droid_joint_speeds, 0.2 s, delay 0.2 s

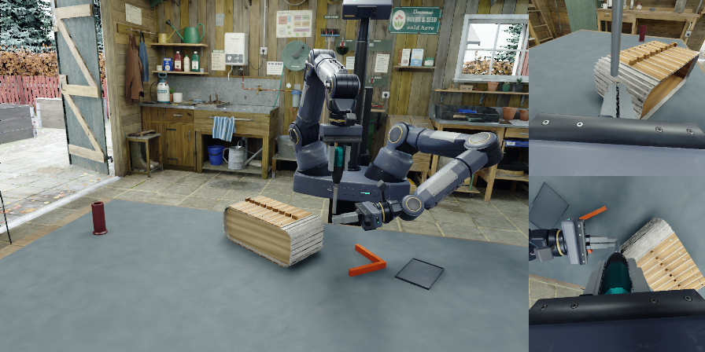R joints -38 46 -29 65 1 76 -5, 554 -52 306, 3 1 -100, 36 -93 0, 31. L joints 31 75 41 92 49 27 35, 547 -42 139, 25 -95 -19, -97 -24 -5, 2. Torso joints 531. Base. Camera 1608 -47 567, -94 -20 -28, -21 98 3

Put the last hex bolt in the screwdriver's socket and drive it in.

[0.00, 0.00, 0.00, 0.00, 0.00, 0.00, 0.00, 1.00, 0.05, 0.00, 0.09, 0.03, -0.03, -0.05, -0.17, 1.00, 0.000, 0.000, 0.000, 0.00]
